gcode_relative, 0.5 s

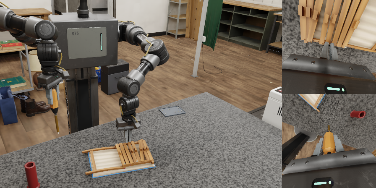R 500 -235 302, 0 0 -100, 73 -68 0, 31. L 552 88 52, 0 0 -100, -12 -99 0, 6. Base. Camera 1533 -307 829, -81 38 -44, 40 92 5

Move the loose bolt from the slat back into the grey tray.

T1 G91 G1 X0.0 Y0.0 Z0.0 A0.0 B0.0 C0.0 S0.0
T2 G91 G1 X-0.8 Y-2.5 Z0.5 A0.0 B0.0 C0.0 S3.7
